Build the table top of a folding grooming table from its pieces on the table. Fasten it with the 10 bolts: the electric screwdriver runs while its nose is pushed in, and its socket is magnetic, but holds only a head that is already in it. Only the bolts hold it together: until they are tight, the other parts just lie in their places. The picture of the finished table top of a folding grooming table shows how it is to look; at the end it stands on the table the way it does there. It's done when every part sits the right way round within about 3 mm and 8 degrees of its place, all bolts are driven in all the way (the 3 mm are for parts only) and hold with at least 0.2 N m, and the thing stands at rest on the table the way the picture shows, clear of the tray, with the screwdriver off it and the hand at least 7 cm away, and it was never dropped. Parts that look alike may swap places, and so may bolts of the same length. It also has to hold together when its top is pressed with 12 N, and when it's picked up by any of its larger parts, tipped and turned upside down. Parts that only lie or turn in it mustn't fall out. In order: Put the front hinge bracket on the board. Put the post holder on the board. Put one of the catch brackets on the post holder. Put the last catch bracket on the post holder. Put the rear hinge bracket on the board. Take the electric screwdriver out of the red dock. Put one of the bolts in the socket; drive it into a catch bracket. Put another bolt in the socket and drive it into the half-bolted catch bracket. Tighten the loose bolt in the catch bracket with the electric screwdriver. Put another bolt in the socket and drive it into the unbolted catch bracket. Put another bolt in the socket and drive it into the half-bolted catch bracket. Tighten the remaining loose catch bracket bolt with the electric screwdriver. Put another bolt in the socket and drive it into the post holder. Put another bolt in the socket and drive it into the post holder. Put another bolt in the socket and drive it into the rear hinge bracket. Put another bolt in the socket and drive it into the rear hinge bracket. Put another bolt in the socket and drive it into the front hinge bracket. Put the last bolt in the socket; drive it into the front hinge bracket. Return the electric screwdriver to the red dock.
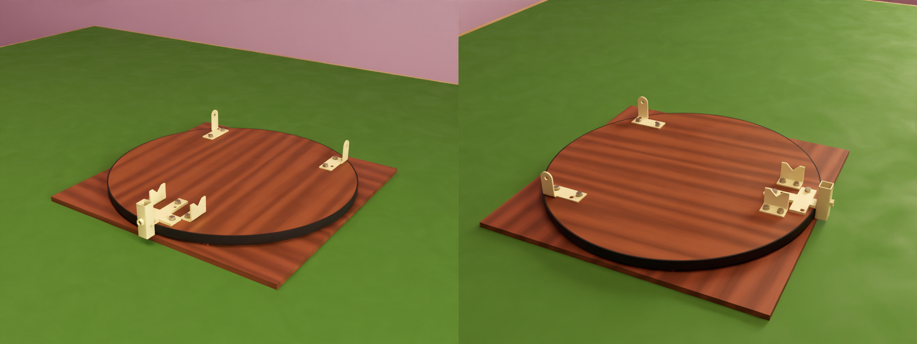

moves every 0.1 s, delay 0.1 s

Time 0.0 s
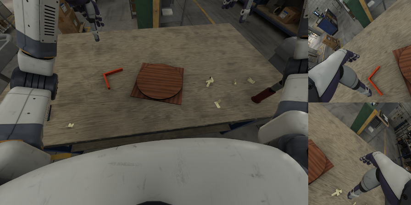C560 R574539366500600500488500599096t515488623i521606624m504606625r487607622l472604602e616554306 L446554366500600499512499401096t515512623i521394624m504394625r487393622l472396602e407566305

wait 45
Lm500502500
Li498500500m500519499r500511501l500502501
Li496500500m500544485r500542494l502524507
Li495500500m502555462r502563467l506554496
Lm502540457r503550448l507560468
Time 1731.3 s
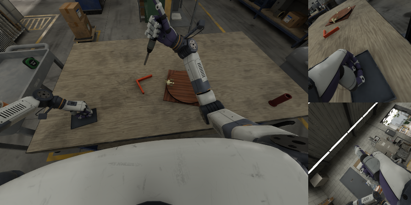C560 R496544354431462438448467578000t568594580i522535564m505532559r489529555l473535567e571612299 L398651311509597479405502469000t518462607i519444608m506457574r491460566l478461559e363569245

Lt499501500
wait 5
L499501500t500497500i500503500
Lt500496500i500505500
L500501500t500496500
Lt500501500i500501500
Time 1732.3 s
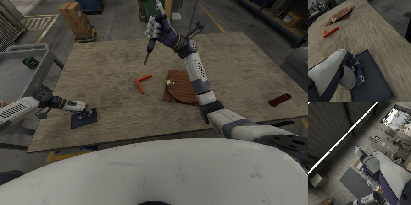C560 R496544354431462438448467578000t568594580i522535564m505532559r489529555l473535567e571612299 L397651311509597479405502469000t518460606i519447608m506457574r491460566l478461559e363569245

Lt500499498i500502498m500499499r500500499l500500499
L501500499t501498498i501503498m500500497r500500497l501500497
L500497499m500500497
L500493499t500497499m500500497r500500497l501500497
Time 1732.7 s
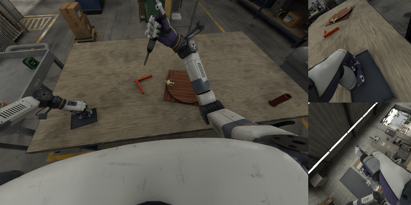C560 R496544354431462438448467578000t568594580i522535564m505532559r489529555l473535567e571612299 L398651311509597479405502469000t518460606i519447608m506457572r491460564l479461557e364569245

L500489500m500500497r499500497l500500498
L500492500m500500497l500500498
L500496500m500500497r500499498l500499498
hold
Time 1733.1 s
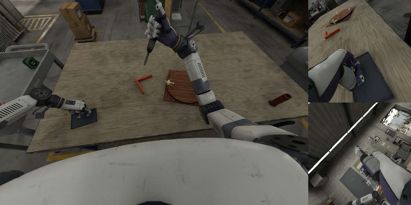C560 R496544354431462438448467578000t568594580i522535564m505532559r489529555l473535567e571612299 L398648311509597479405502469000t518460606i519447608m506457568r490460560l479460555e363568244

Lm500499498r500499499
Lr499499499
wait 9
Lt501497499
hold
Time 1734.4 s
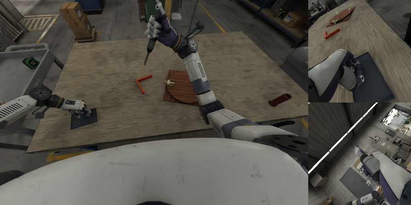C560 R496544354431462438448467578000t568594580i522535564m505532559r489529555l473535567e571612299 L398648311509597479405502469000t518460606i519447608m506456566r490458559l479459554e363568244

hold
hold
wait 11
L500493500
L499480500
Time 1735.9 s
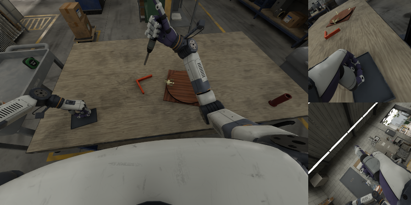C560 R496544354431462438448467578000t568594580i522535564m505532559r489529555l473535567e571612299 L398648311509597479405502469000t518460606i519447608m506456566r490458559l479459554e363568244

L502468502499499500500
L509461506497497498500
L520465512493494494500
L531477520488490490500
